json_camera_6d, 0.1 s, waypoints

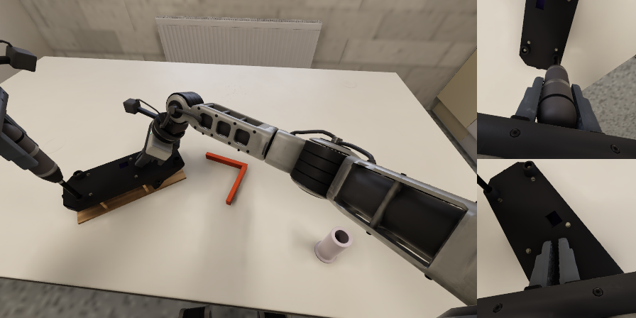R -251 3 532, -68 52 51, -11 -77 63, 8. L -360 -10 350, 0 64 77, 51 66 -55, 35. Base. Head -6 50. Camera 486, 0 -64 -77
{"right": {"position": [-0.251, 0.003, 0.532], "rotation": [-0.723, -0.372, -0.582, -0.114, -0.767, 0.632], "gripper": 0.008}, "left": {"position": [-0.360, -0.010, 0.350], "rotation": [0.858, -0.396, 0.328, 0.514, 0.661, -0.547], "gripper": 0.035}, "base": [0.000, 0.000, 0.000], "head": [-0.104, 0.873]}

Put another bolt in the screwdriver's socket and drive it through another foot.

{"right": {"position": [-0.251, 0.008, 0.538], "rotation": [-0.735, -0.357, -0.577, -0.120, -0.768, 0.629], "gripper": 0.009}, "left": {"position": [-0.361, -0.007, 0.355], "rotation": [0.858, -0.396, 0.326, 0.513, 0.657, -0.553], "gripper": 0.025}, "base": [0.000, 0.000, 0.000], "head": [-0.096, 0.873]}
